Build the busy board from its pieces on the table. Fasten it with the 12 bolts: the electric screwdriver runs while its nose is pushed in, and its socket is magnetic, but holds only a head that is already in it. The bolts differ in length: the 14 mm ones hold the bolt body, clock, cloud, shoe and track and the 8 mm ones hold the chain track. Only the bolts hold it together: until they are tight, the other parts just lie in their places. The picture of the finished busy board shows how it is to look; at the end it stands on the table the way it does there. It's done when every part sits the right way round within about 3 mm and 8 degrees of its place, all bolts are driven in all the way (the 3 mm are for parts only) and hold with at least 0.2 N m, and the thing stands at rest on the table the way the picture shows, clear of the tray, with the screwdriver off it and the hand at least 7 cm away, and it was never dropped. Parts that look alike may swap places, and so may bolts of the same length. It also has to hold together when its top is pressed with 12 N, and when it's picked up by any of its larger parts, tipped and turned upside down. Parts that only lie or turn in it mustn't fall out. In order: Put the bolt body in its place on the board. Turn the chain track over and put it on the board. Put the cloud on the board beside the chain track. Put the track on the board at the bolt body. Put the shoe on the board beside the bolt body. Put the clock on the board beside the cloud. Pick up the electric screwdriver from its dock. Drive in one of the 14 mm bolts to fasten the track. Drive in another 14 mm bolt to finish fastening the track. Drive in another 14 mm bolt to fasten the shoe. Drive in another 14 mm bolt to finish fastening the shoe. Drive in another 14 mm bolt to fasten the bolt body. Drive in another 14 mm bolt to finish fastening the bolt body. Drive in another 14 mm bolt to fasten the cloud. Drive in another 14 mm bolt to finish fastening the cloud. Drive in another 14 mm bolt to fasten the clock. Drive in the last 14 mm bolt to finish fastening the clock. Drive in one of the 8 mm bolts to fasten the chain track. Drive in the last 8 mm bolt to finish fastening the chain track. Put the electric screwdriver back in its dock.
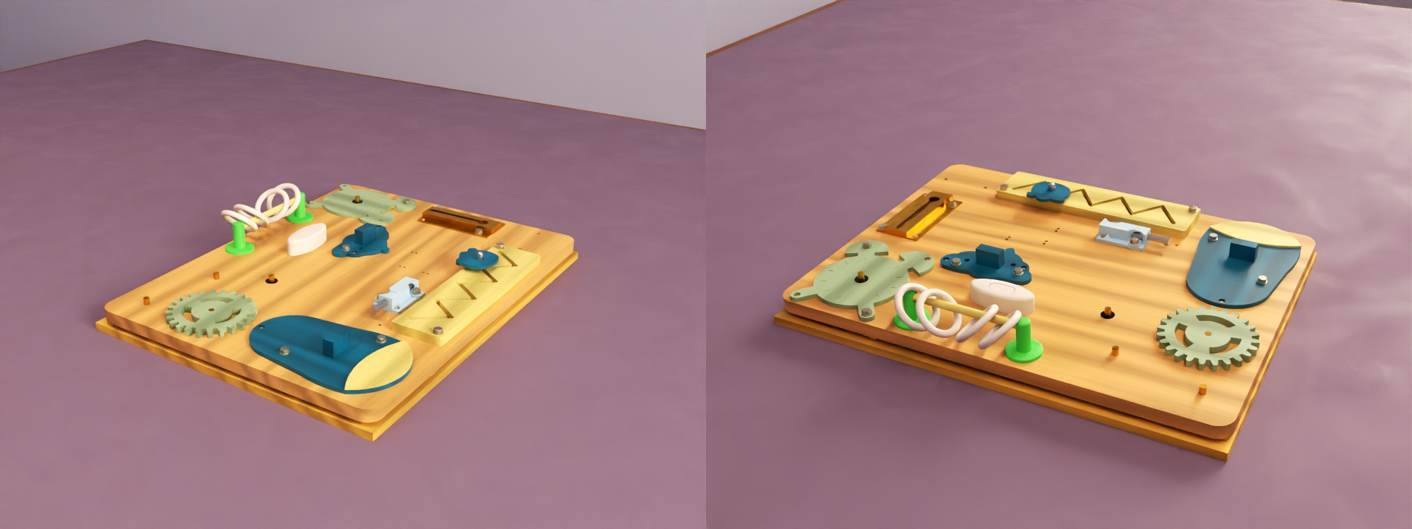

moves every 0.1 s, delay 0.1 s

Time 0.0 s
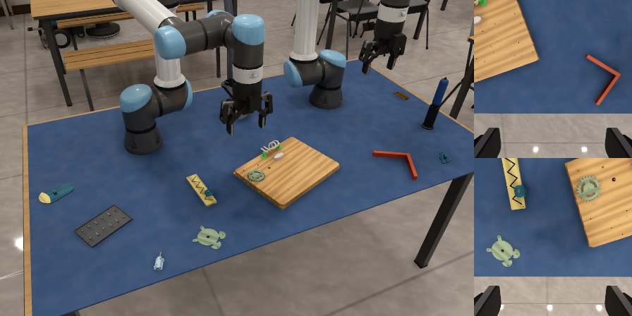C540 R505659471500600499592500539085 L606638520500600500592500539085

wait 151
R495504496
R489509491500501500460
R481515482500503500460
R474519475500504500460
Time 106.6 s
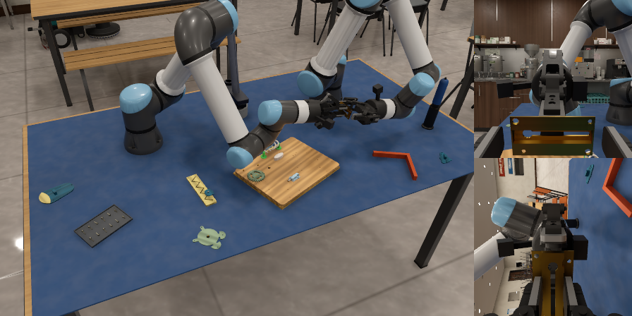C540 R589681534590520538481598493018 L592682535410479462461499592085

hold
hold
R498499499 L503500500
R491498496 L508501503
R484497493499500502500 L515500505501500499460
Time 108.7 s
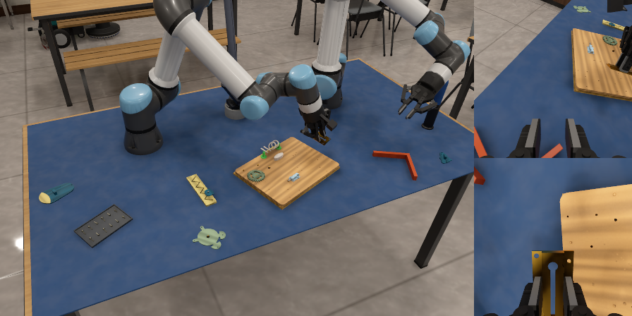C540 R573708533532593519427537443018 L647686536436559451429479567022

R497518501489496516500 L531513497514493487500
R498519501490496515500 L532513497514493487500
R499517501490497514500 L532514498514494487500
R499516501492498511500 L531514498513494487500
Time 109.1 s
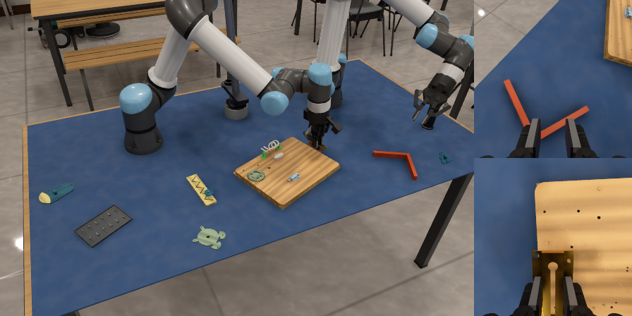C540 R572716533509599506425511435018 L660691535453579460420480556022

R499515501495498507500 L531514499513494487500
R499515500498499503500 L531514500514494487500
R500510500 L531514500514494487500
R500506500 L532515500514494487500
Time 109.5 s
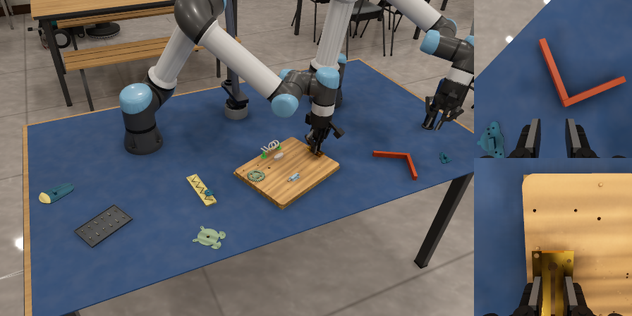C540 R572723533500600500426500433018 L676698534474594476411486544022

L531515500513494487500
R500500500 L529516500513494487500
L528516499513495488500
L526517498511496490500
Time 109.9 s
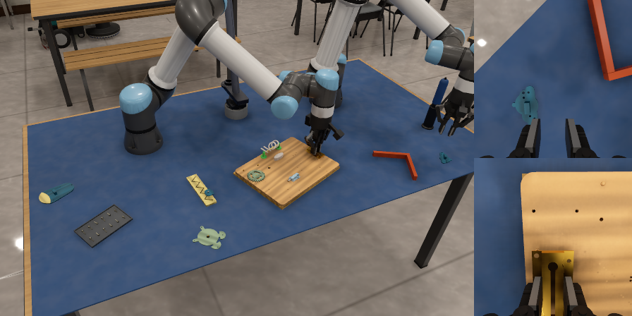C540 R572723533500600500426500433018 L689705534493600494406495534022

L519517499507498493500
L510515500503499496500
R500500500 L503508499
hold
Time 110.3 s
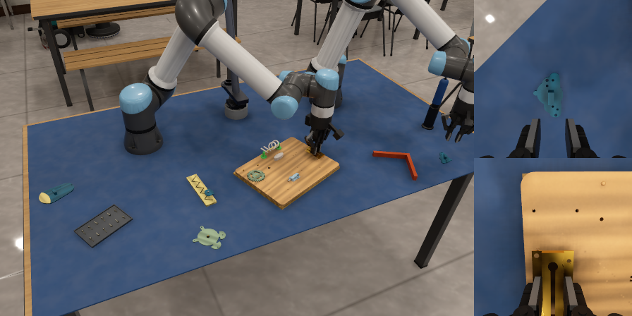C540 R572723533500600500426500433018 L695711534499600500405499532022

hold
hold
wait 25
R500501500
R500502500
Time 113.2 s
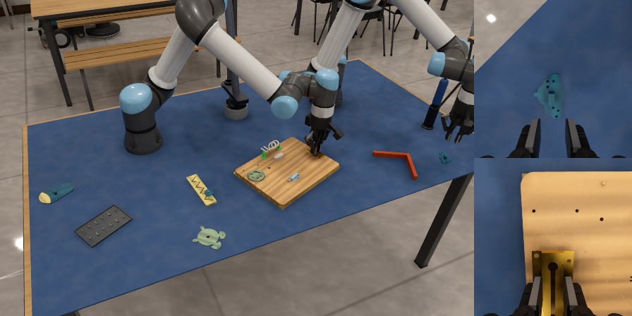C540 R572723533500600500426500433018 L695711534499600500405500532022

R500504500
R500505500
R500505500
R500504500
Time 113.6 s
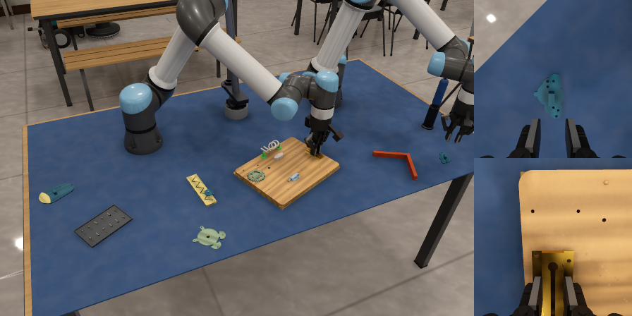C540 R572725533500600500426500433018 L695711534499600500405500532022

R500503500
hold
hold
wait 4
R500502500
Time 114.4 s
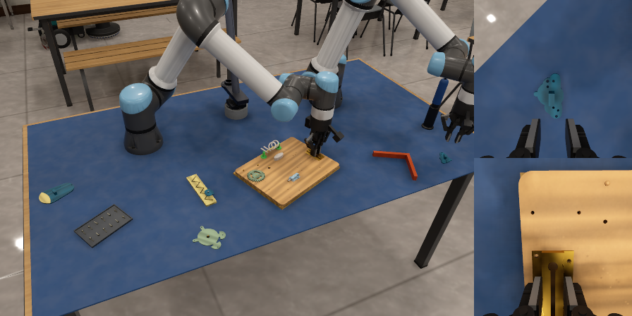C540 R572725533500600500426500433018 L695711534499600500405500532022

hold
hold
hold
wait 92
R500501500500500500515 L501503500
